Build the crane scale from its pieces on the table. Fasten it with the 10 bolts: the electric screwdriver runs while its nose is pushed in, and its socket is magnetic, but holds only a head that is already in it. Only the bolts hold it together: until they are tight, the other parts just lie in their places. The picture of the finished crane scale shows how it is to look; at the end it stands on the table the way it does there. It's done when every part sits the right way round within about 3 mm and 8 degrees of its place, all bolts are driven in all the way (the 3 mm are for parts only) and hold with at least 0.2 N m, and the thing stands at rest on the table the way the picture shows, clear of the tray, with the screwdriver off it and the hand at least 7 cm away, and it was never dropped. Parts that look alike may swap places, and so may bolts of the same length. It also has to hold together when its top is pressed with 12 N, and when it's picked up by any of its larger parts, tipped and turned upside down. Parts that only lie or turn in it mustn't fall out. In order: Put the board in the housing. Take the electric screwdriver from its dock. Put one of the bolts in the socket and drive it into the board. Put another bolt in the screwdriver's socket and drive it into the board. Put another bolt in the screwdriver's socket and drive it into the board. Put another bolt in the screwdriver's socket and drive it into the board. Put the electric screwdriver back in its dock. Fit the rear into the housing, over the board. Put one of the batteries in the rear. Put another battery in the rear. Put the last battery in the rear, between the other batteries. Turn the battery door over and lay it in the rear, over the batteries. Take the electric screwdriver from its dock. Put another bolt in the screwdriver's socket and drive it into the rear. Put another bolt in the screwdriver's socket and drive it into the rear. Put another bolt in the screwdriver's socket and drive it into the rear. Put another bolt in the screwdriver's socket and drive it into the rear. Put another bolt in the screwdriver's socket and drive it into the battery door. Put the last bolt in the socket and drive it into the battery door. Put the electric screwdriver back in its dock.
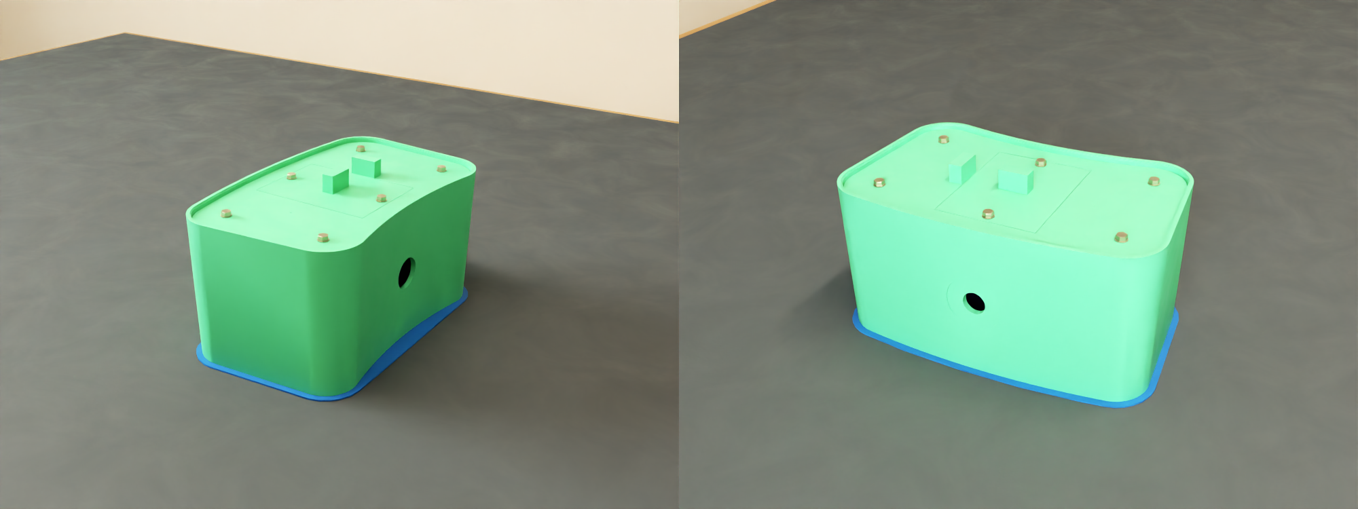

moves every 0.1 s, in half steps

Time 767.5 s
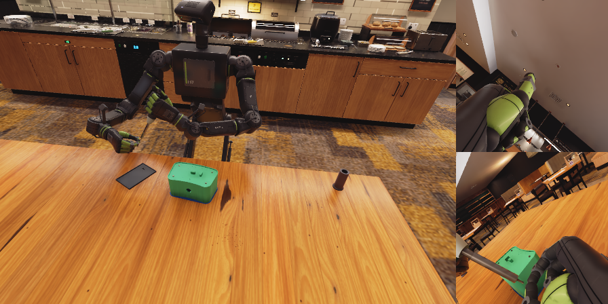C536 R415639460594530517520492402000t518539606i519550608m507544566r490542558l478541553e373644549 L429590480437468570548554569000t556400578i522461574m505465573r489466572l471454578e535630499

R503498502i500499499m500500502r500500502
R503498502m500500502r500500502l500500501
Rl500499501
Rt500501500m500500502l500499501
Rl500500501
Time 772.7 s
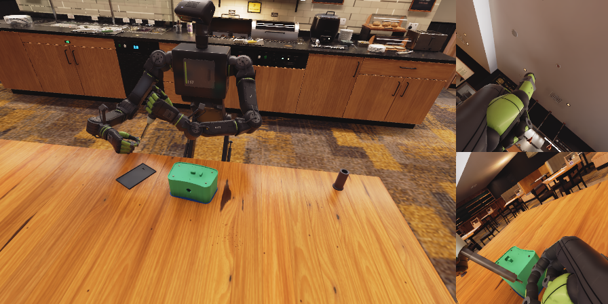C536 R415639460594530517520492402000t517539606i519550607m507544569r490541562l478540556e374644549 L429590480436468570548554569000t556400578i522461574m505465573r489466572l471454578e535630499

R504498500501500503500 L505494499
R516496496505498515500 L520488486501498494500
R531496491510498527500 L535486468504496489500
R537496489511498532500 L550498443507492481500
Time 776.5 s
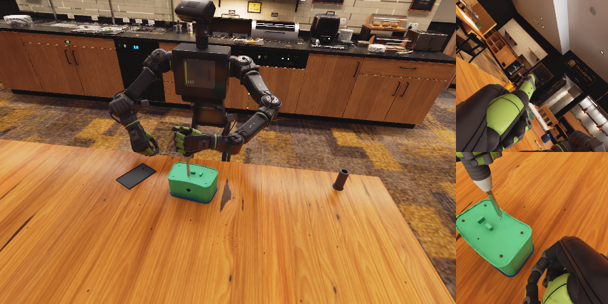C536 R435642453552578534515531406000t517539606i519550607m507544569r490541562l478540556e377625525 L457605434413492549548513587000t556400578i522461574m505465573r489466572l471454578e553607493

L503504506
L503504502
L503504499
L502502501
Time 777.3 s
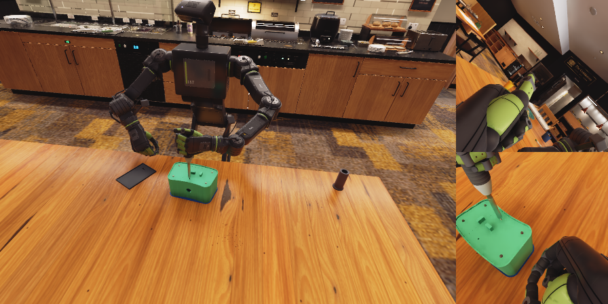C536 R435642453552578534515531406000t517539606i519550607m507544569r490541562l478540556e377625525 L458607434414492550548514586000t556400578i522461574m505465573r489466572l471454578e553608494

hold
hold
hold
hold
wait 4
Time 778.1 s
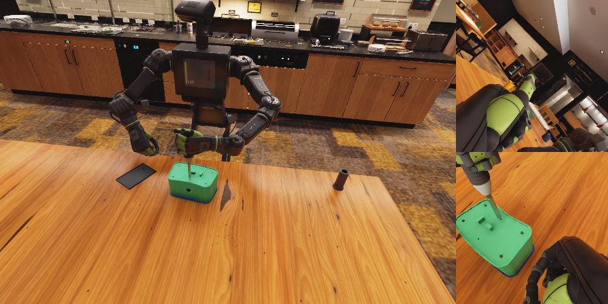C536 R435642453552578534515531406000t517539606i519550607m507544569r490541562l478540556e377625525 L458607434413492549548513587000t556400578i522461574m505465573r489466572l471454578e553608494

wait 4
L499496502
hold
L499498502
L500498500
L498498499
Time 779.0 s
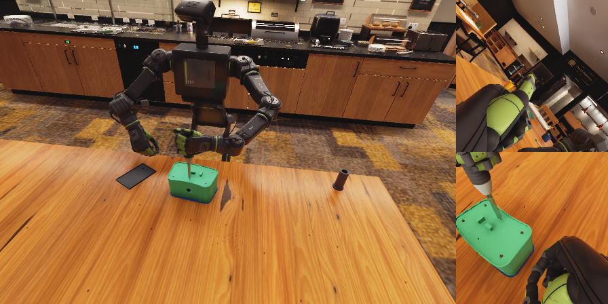C536 R435642453552578534515531406000t517539606i519550607m507544569r490541562l478540556e377625525 L458607434413492549548513587000t556400578i522461574m505465573r489466572l471454578e553608493

L500498500
L502496504
hold
L501498505
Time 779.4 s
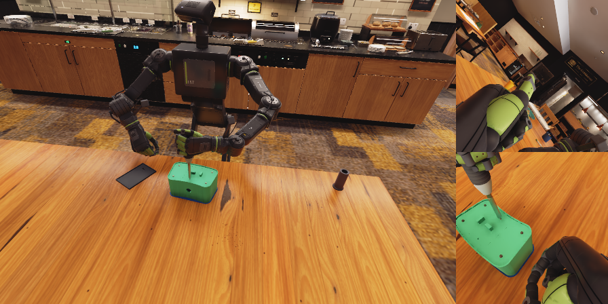C536 R435642453552578534515531406000t517539606i519550607m507544569r490541562l478540556e377625525 L458607434413492549548513587000t556400578i522461574m505465573r489466572l471454578e553608493

L499498506
L497498505
hold
L497498501
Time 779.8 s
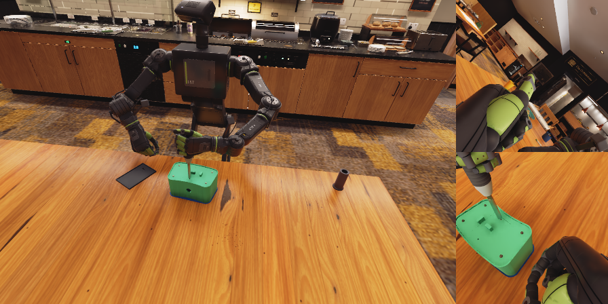C536 R435642453552578534515531406000t517539606i519550607m507544569r490541562l478540556e377625525 L458608434413492549548513587000t556400578i522461574m505465573r489466572l471454578e553608494

hold
L501498503
hold
hold
L501496503
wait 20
L501498503
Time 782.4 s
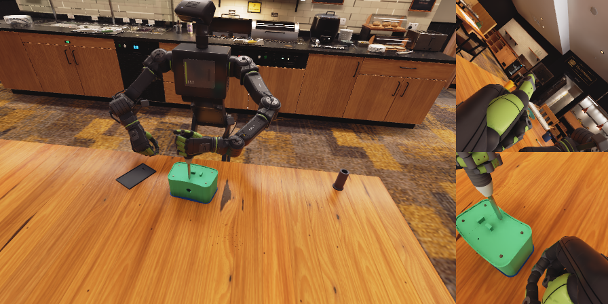C536 R435642453552578534515531406000t517539606i519550607m507544569r490541562l478540556e377625525 L458608434413492549548513587000t556400578i522461574m505465573r489466572l471454578e552608493

L501502503
L501506503500500500500
L500510504
L499512502502500501500
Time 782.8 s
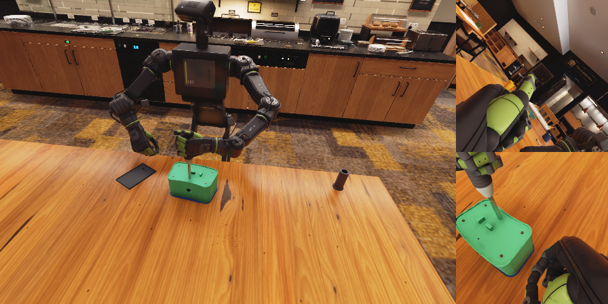C536 R435642453552578534515531406000t517539606i519550607m507544569r490541562l478540556e377625525 L458609434413492549548514587000t556400578i522461574m505465573r489466572l471454578e552609494

L499510502
hold
L501508503503500502500
hold
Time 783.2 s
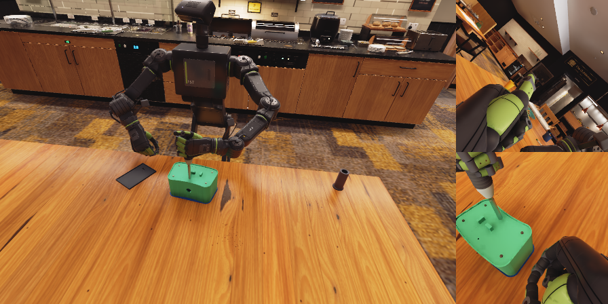C536 R435642453552578534515531406000t517539606i519550607m507544569r490541562l478540556e377625525 L458609434413492549548513587000t556400578i522461574m505465573r489466572l471454578e552609494

hold
hold
R498500503
R488512509498508508500t500499500i500502500m499500502r500500501l500500501 L499508502
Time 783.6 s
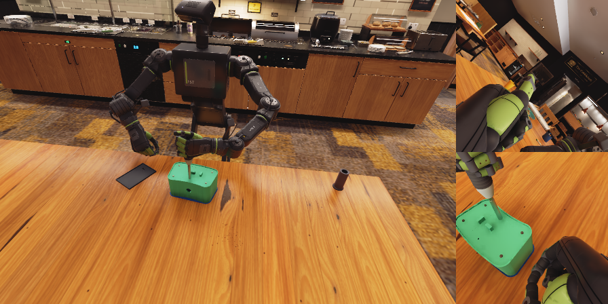C536 R435642453552578534515531406000t517539606i519550607m507544569r490541562l478540556e377625525 L458609434413491549548513587000t556400578i522461574m505465573r489466572l471454578e552609494

R472526516497518517500t500497500i499506500r500500502l500500502 L499510502
R465536519498524520500t500495500i499509500m500500502
R464538521497524521500m500500502r500500502l500500502
R465538519497524521500m500500502r500500502l501499502 L501510503
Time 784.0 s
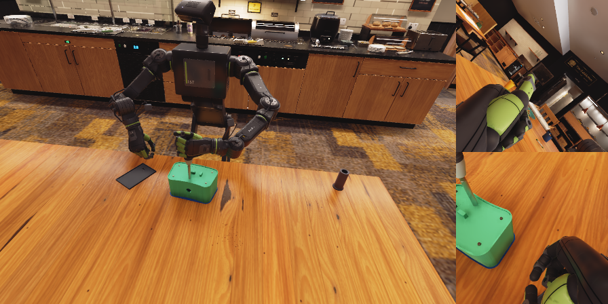C536 R428650456545586524495530405000t517535606i519558607m506544572r490540564l478540558e372628531 L458610434413491549548513587000t556400578i522461574m505465573r489466572l471454578e552609493

R465536519497526521500m500500502
R464538521497526521500
R464540521497524521500m500500501 L501510503
R464540521497524521500
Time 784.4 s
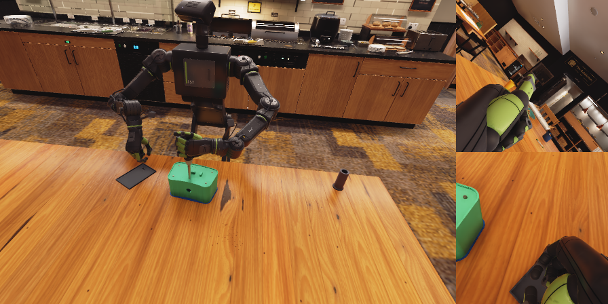C536 R420658459536592515475525407002t517534606i518559607m506544574r490540566l479539559e368630537 L458610434413491549548513587000t556400578i522461574m505465573r489466572l471454578e552609493

R463538520496524523500
R465538519497524524500 L501510503
R468538518498524522500
R470536519497524521500 L501510503
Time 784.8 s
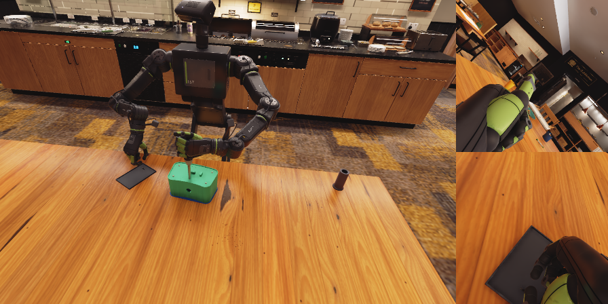C536 R411668464520598507452516414002t517534606i518559607m506543574r490540566l479539559e367633542 L458610434413492549548513587000t556400578i522461574m505465573r489466572l471454578e552609493

R471532518496522519500
R484520511498512511500 L501512503
R495504504500504504500
hold
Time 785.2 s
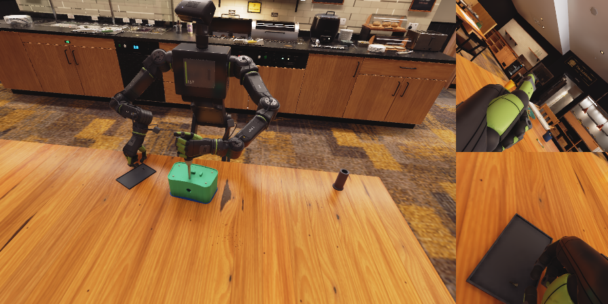C536 R406673466511599503442509419002t517534606i518559607m506543574r490540566l479539559e367635544 L458610434413492549548513587000t556400578i522461574m505465573r489466572l471454578e551610493

hold
hold
hold
hold
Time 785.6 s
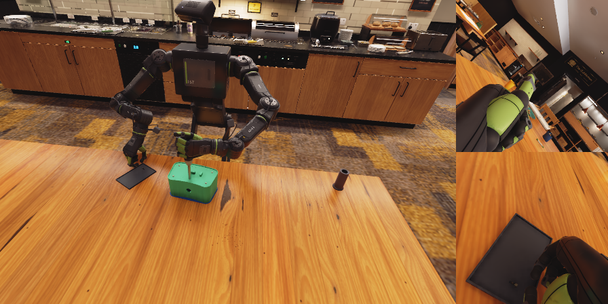C536 R406673466511599503442509419002t517534606i518559607m506543574r490540566l479539559e367635543 L458610434413492549548513587000t556400578i522461574m505465573r489466572l471454578e551610493

L501512503
hold
hold
hold
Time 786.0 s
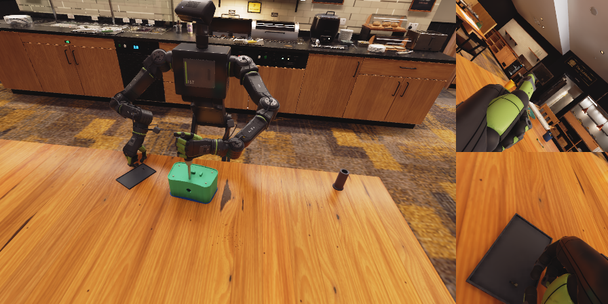C536 R406673466511599503442509419002t517534606i518559607m506543574r490540566l479539559e367635543 L458611434413492549548513587000t556400578i522461574m505465573r489466572l471454578e551610494

hold
hold
hold
hold
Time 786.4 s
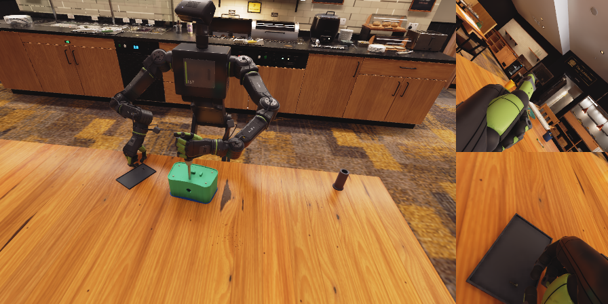C536 R406673466511599503442509419002t517534606i518559607m506543574r490540566l479539559e367635543 L458611434413492549548513587000t556400578i522461574m505465573r489466572l471454578e551610494

L501512503
Lm500498494
Lt499500500
hold
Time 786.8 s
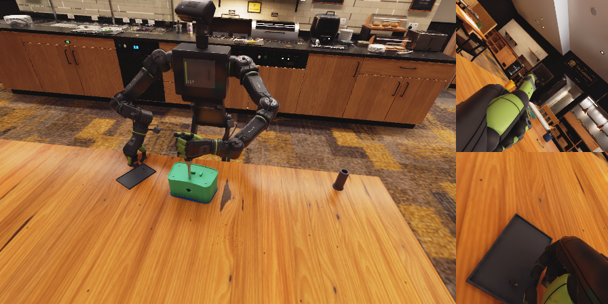C536 R406673466511599503442509419002t517534606i518559607m506543574r490540566l479539559e367635543 L458611434413492549548513587000t555400578i522461575m505465573r489466572l471454578e551610494

hold
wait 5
L501508503502500501500
L501502503500500500500
L502476501500500500500
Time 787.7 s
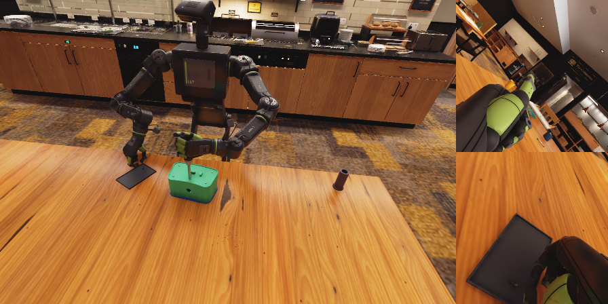C536 R406673466511599503442509419002t517534606i518559607m506543574r490540566l479539559e367635543 L458610434413493549548514587000t555400578i522461574m505465573r489466572l471454578e551609493

L503440499
L503432499
L501464505
hold
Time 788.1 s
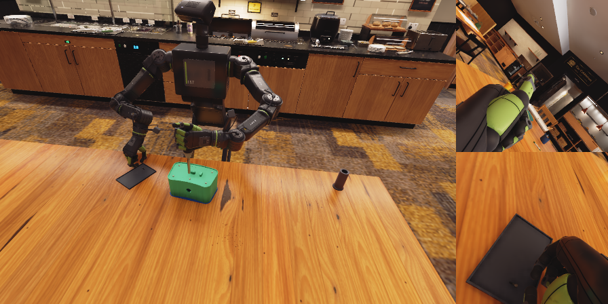C536 R406673466511599504442510419002t517534606i518559607m506543574r490540566l479539559e367635544 L458601434413492549548513587000t555400578i522461574m505465573r489466572l471454578e554604493

L501496503
hold
hold
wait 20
R502498501
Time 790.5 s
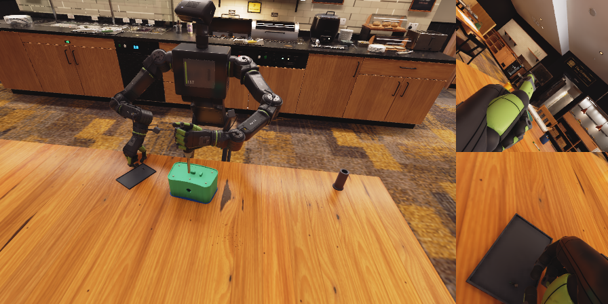C536 R406673466511599504442510419002t517534606i518559607m506543574r490540566l479539559e367635544 L458601434413492549548513587000t555400578i522461574m505465573r489466572l471454578e554605493

R504500500
R508502498500502500500
R508504498
R508504498
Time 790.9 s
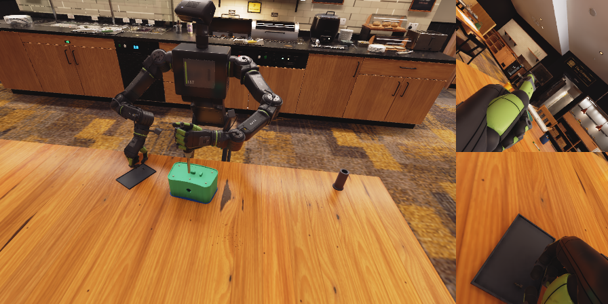C536 R408674465511599504441510420002t517534606i518559607m506543574r490540566l479539559e368635543 L458601434413491549548513587000t555400578i522461574m505465573r489466572l471454578e554605493

R509504496500502500500
R509504496
R508502498
R508502498500502500500
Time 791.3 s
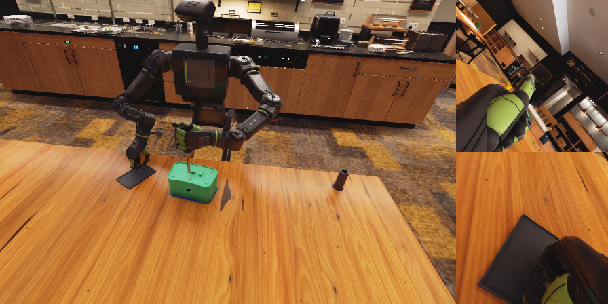C536 R410675464511599504440510420002t517534606i518559607m506543574r490540566l479539559e370636541 L458601434413491549548513587000t555400578i522461574m505465573r489466572l471454578e554605493

R507504500
R503508502
R501510503
R499510502
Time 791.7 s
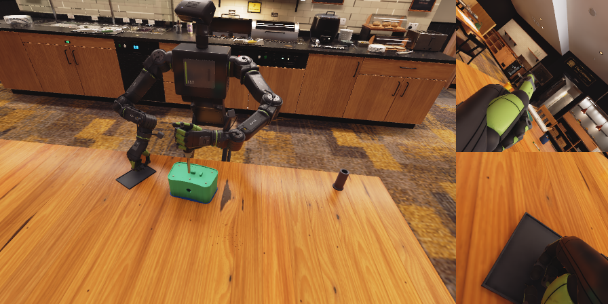C536 R410677464512599504440510421002t517534606i518559607m506543574r490540566l479539559e371637541 L458601434413491549548513587000t555400578i522461574m505465573r489466572l471454578e554605493

R499508502
R501508503
R502508501
R502506501
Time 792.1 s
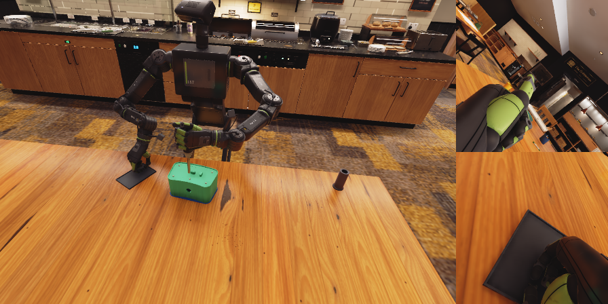C536 R410679464512599504440510421002t517534606i518559607m506543574r490540566l479539559e371638542 L458601434413492549548513587000t555400578i522461574m505465573r489466572l471454578e554605493

R501498503
Ri499501501
hold
Ri499501501
hold
Ri500501501
Rt500501500i500500501
Rt500505500i500496501
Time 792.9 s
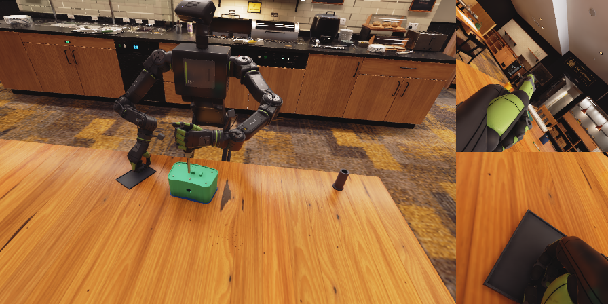C536 R411679464511599504440510421001t517535606i518559608m506543574r490540566l479539559e371638542 L458601434413491549548513587000t555400578i522461574m505465573r489466572l471454578e554605493

hold
Ri500495500
Ri501495499
Ri501495499
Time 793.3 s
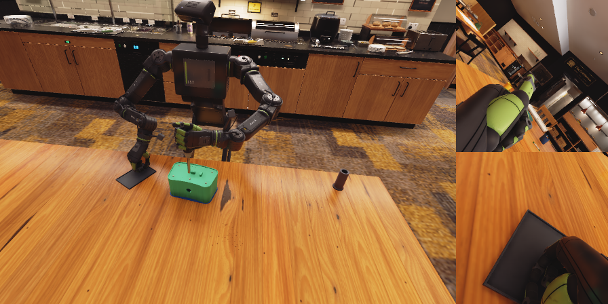C536 R410679464512599504440510421000t517539606i519553608m506543574r490540566l479539559e371638542 L458601434413491549548513587000t555400578i522461574m505465573r489466572l471454578e554605493

Rt500502500i500497500
Rt500499500i499500500
R502500501t500501499i500499499m500500499r500500499l500500499
Rm500500497r500500497l500500498
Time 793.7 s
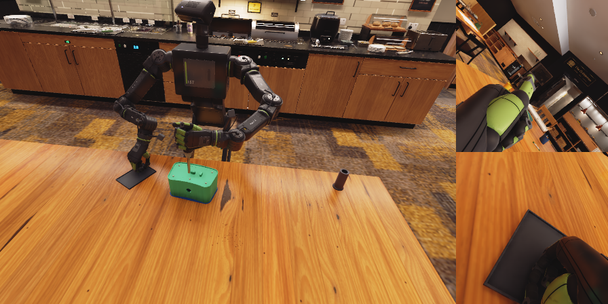C536 R411679464511599504440510421000t517539606i519552607m506543574r490540566l479539559e372638542 L458601434413491549548513587000t555400578i522461574m505465573r489466572l471454578e554605493

Rt500502499i500498499l500500497
Rm500500497r500500497
Rm500500497r500501498l500501498
Rr500501498e527532514
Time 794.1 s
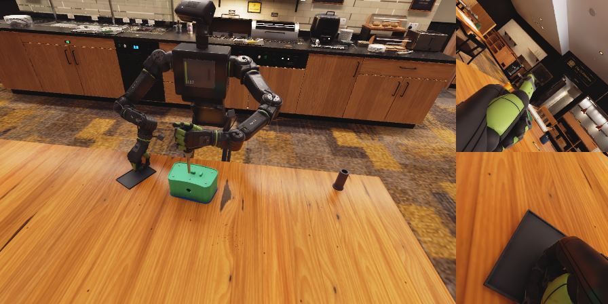C536 R411679464511599504440510421000t517539606i519552607m507544570r490541562l479540556e372638542 L458601434413492549548513587000t555400578i522461574m505465573r489466572l471454578e554605493

Rl500501499
Rm500500499
hold
hold
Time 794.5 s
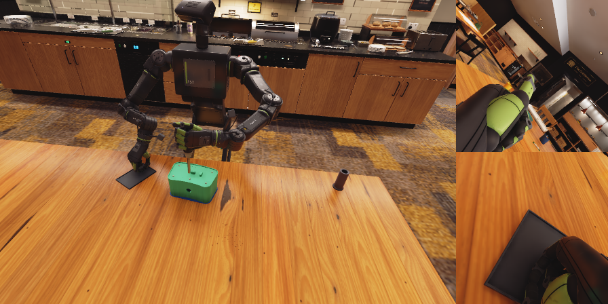C536 R411679464512599504440510421000t517539606i519552607m507544568r490541561l479540555e375642543 L458601434413491549548513587000t555400578i522461574m505465573r489466572l471454578e554605493

hold
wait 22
R499494502500504500500i500499500
R501484503499516502500
R502476501496530502500
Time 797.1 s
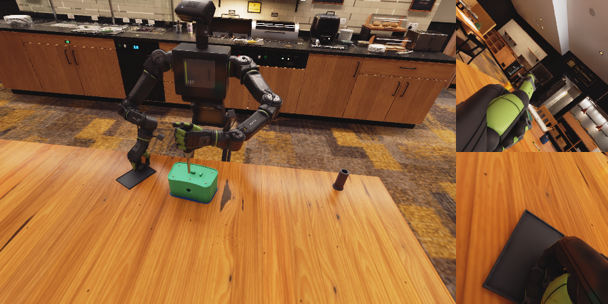C536 R411678464511599503435510424000t517539606i519552608m507544568r490541561l479540555e376642543 L458601434413492549548513587000t555400578i522461574m505465573r489466572l471454578e554605493

R502482501495546504500t501502499
R502494501496560507500
R502498501498566508500
R502498501499560506500i500498499e551502465
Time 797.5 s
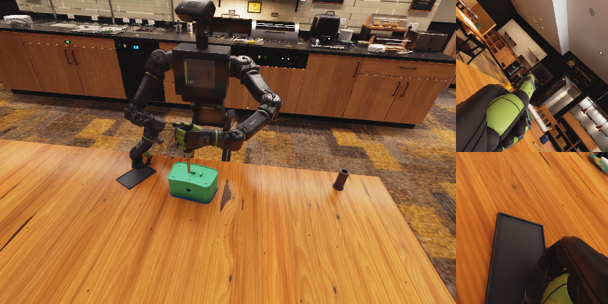C536 R411676464508600497413505452000t518539606i519552608m507544568r490541561l479540555e386645537 L458601434413491549548513587000t555400578i522461574m505465573r489466572l471454578e554605493

R502498501498542503500t500502499e523488469
R509494496496524502500e487456460
R505496499498518503500e453414442
R492500505501520503500e461422452
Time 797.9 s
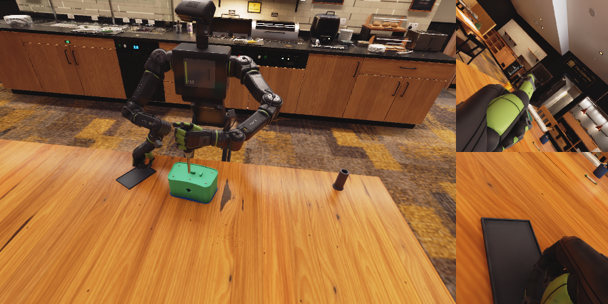C536 R412676463503600493402501480000t518539606i519552608m507544568r490541561l479540555e384635528 L458601434413491549548513587000t555400578i522461574m505465573r489466572l471454578e554605493

R490500506502522501500e490458471
R498498503502520501500e504470474
R502502501501526503500e508462467
R501508498501536503500e518456462
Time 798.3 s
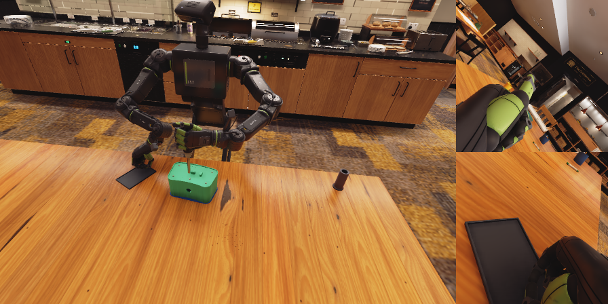C536 R411677463500600493400500495000t518539606i519552608m507544568r490541561l479540555e383627521 L458601434413491549548513587000t555400578i522461574m505465573r489466572l471454578e554605493

R500508500501532503500e521468468
R502500501499516502500
R499498502500504500500
hold
